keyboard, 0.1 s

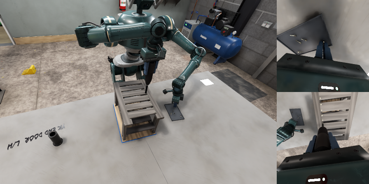R 97 378 557, 0 100 -1, -91 0 -42, 37. L 351 718 643, 18 98 -1, 37 -6 93, 4. Base. Camera 735, 7 69 72, 99 -10 0

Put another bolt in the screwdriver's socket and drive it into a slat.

R> x36 L> a1 j1 z3
